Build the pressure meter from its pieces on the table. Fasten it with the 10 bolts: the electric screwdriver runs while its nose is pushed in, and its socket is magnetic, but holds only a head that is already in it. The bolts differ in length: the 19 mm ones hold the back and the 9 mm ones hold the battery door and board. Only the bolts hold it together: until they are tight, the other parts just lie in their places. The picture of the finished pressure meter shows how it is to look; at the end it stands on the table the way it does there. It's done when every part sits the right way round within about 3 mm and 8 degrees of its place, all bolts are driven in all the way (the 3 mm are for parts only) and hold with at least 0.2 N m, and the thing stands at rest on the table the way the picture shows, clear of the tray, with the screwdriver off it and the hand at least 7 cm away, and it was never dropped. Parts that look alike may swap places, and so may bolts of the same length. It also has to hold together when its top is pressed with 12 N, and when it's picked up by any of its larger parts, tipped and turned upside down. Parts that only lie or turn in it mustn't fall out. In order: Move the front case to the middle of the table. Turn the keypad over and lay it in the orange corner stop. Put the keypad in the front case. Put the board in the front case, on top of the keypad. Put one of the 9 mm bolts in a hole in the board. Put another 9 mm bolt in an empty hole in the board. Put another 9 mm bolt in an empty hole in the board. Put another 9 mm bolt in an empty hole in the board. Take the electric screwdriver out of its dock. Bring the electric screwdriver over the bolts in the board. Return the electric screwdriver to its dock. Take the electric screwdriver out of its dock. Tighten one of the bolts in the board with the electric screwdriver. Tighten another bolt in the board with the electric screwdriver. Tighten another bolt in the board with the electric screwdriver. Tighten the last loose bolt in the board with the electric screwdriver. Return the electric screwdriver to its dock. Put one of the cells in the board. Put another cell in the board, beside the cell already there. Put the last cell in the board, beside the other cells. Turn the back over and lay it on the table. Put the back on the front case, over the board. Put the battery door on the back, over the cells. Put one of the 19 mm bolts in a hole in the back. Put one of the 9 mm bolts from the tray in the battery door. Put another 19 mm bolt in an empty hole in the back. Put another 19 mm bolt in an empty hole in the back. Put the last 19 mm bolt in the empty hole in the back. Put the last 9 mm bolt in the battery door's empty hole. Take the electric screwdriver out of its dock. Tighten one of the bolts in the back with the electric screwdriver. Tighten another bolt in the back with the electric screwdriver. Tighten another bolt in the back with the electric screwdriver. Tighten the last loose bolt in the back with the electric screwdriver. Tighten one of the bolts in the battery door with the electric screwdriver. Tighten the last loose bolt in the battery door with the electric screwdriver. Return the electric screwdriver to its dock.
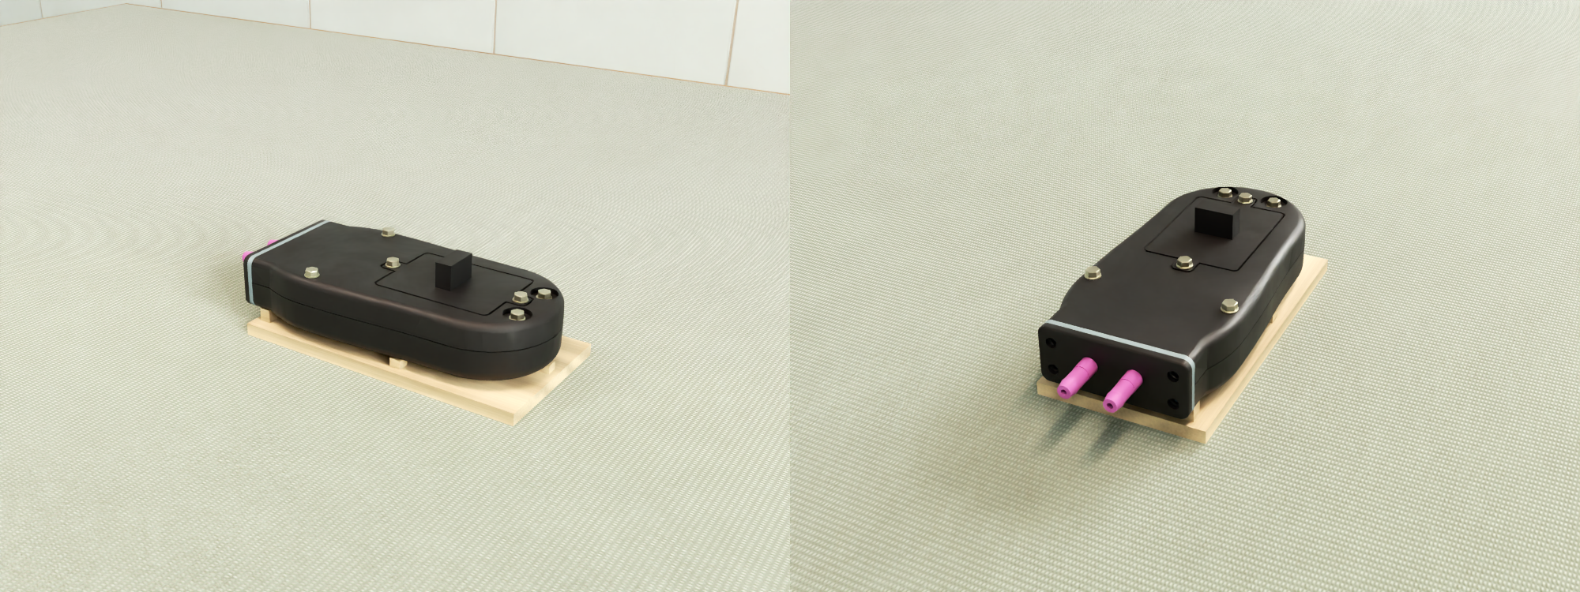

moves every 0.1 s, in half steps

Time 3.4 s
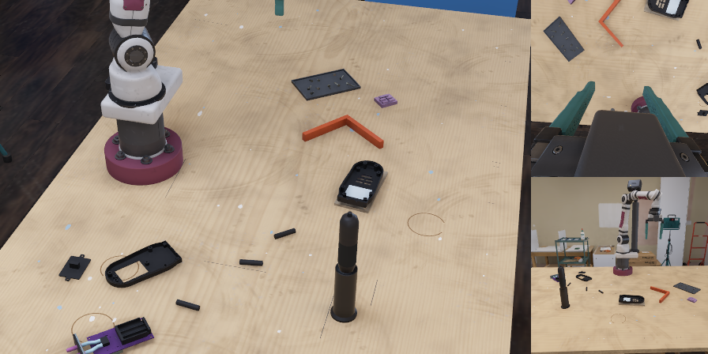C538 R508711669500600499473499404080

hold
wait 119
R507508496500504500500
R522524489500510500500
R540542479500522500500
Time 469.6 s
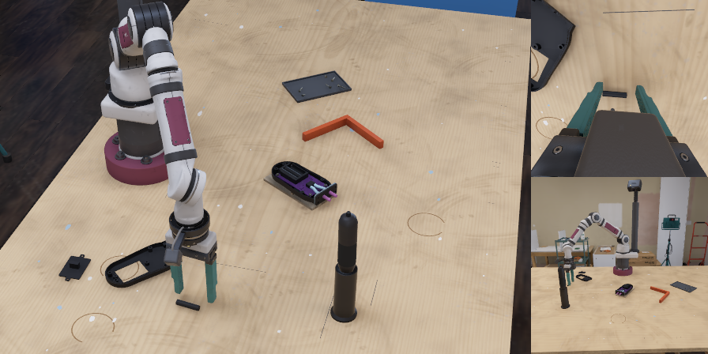C538 R464790534500600500593500462054

R477508472
R489506485
R494506494
R497504499
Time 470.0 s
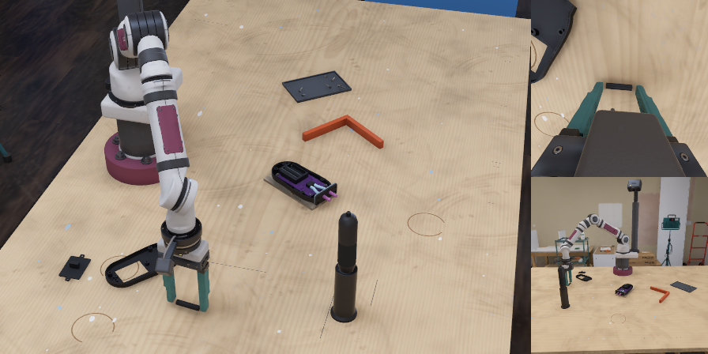C538 R462792531500600500593500462054

R500504500
hold
R500502500500500500460
R500502500500500500460
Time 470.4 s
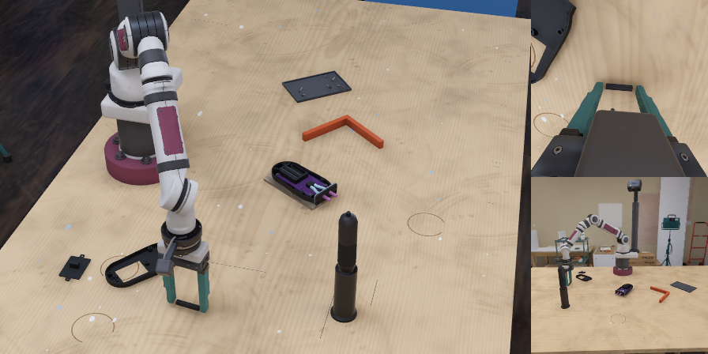C538 R462792531500600499593500462054

R500502500500500500460
R500500500500500500460
R500500500500500500490
R500500500500500500490
R500500500500500500490
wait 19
R503482501
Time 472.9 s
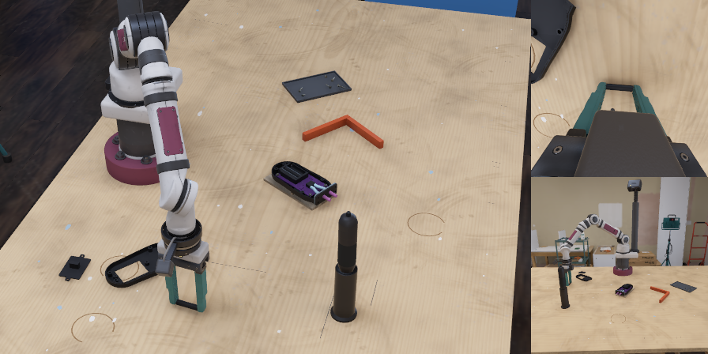C538 R462792531500600499593500462044

R503456503500502500500
R517446528500504500500
R536452562502506499500
R551462583503508501500
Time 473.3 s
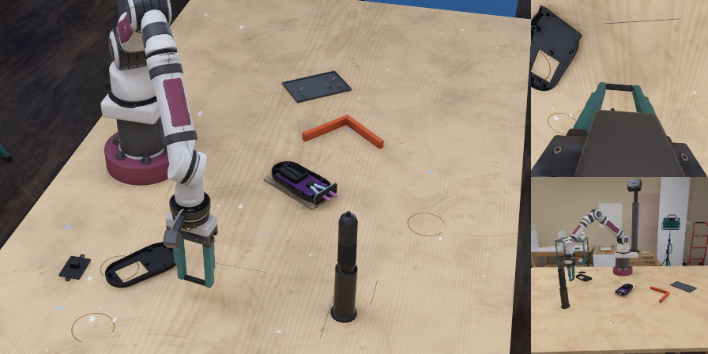C538 R467782540500600498591499459044

R558470591503510501500
R558474593502512499500
R556476594504512499500
R556478594504514499500
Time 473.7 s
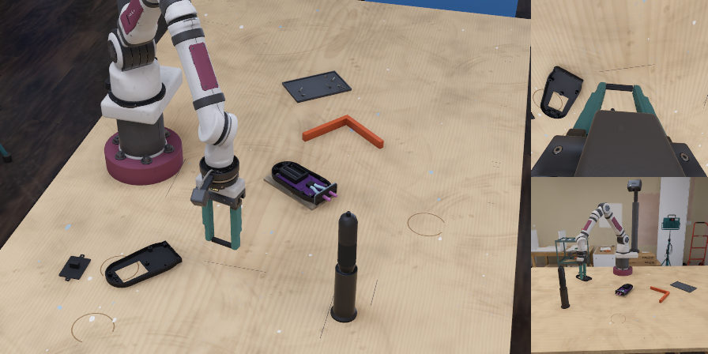C538 R479776559500600498587499451044

R554484594504514499500
R552488595504514499500
R553492597504514499500
R554494599504514499500
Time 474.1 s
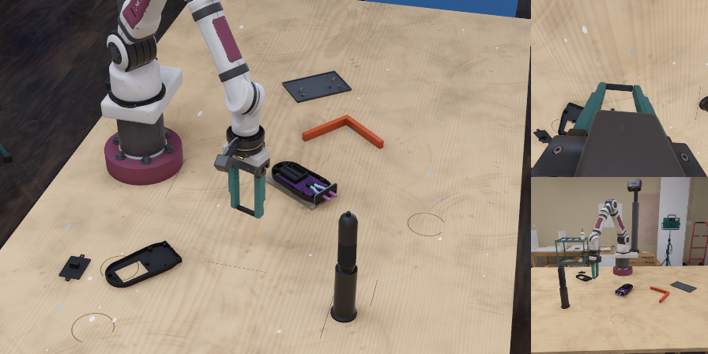C538 R490774578500600499582499443044

R553498597502514499500
R551500597502514499500
R549506598504514499500
R550508600504512499500
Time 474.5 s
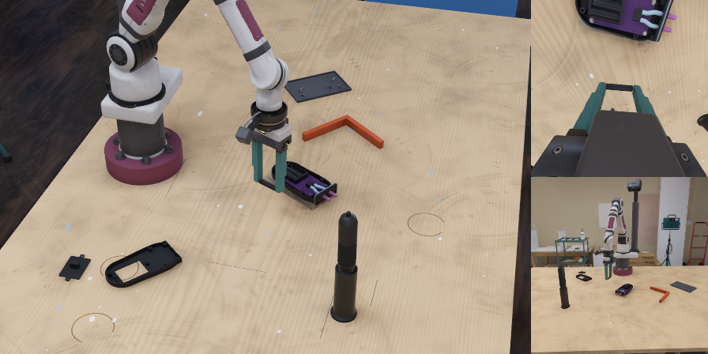C538 R500774598499600498576499435044

R553510603504512499500
R552508599503512497500
R548506594503510497500
R540514582504508499500
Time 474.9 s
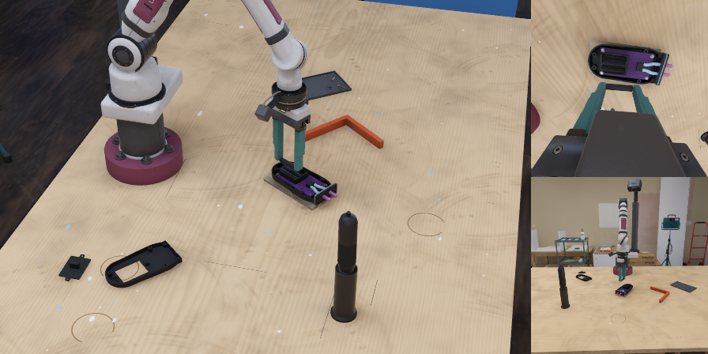C538 R510775618500600498571499429044

R535526565504506499500
R523534541
R512538517502502499500
R503528503
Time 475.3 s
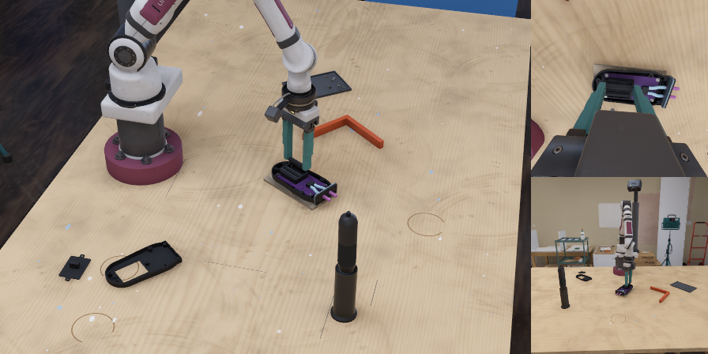C538 R514783625499600500569500427044

R500512500
hold
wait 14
R500502500
R501506502499500498500
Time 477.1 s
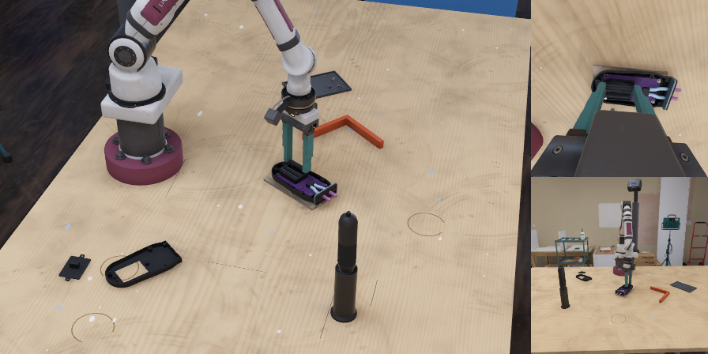C538 R514783625500600500569500427044

R501506502
R500504500
hold
R500504500
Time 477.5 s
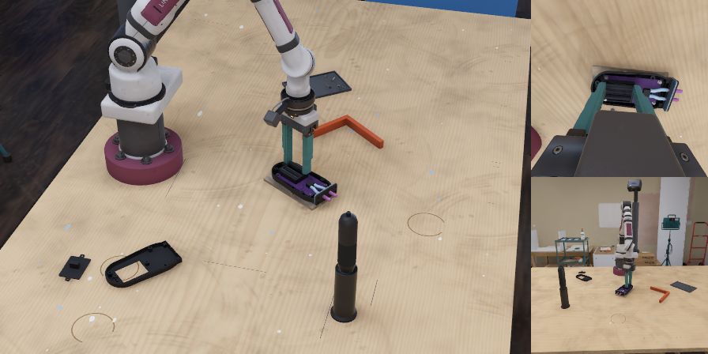C538 R514784625501600499569499427044

hold
hold
R499500503
hold
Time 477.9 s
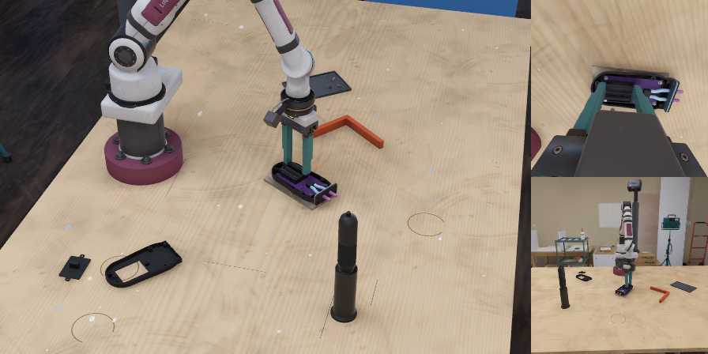C538 R514785625501600499569499427044

R499500503
hold
R498502501
R498504501
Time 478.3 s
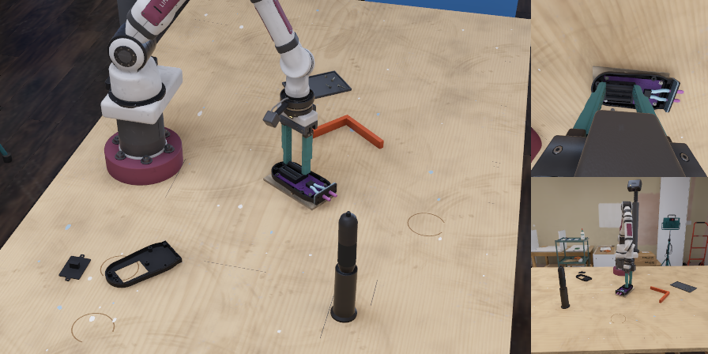C538 R514785626501600499569499427044

R498506501
R498506501
R500504500
R500504500
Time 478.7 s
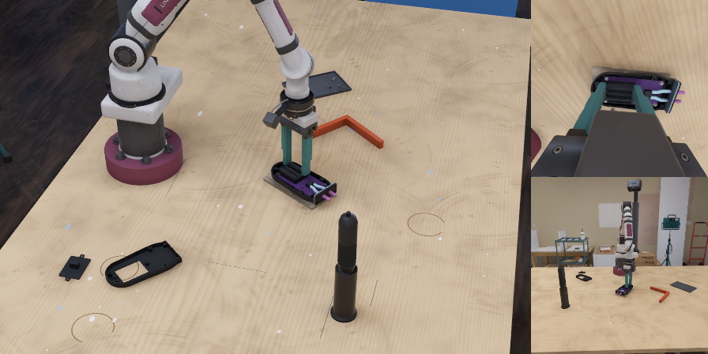C538 R514786626500600499569499427044

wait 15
R500502500
R500500500500500500515
R500500500500500500505
hold
hold
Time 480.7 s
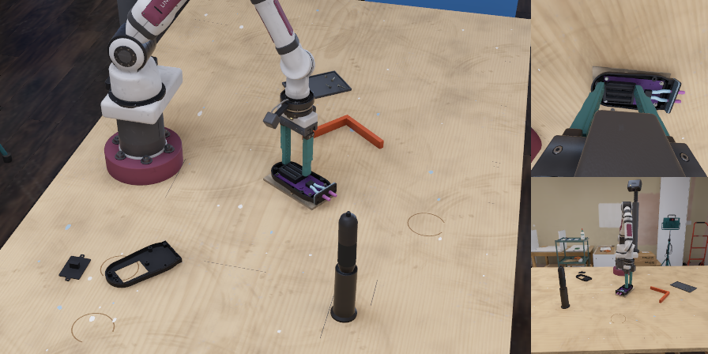C538 R514786626500600500569499427049

hold
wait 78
R500492500498500501500
R497468499497500503500
R493452483494500506500
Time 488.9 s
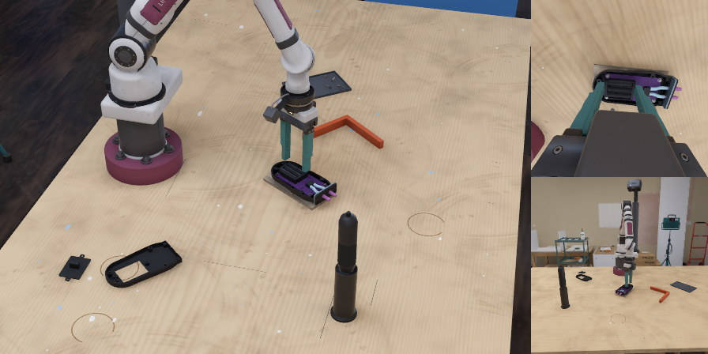C538 R513781625499600498569499427049

R478454450488502514500
R464466417482504524531
R450480398478506530500
R442490394474506531500
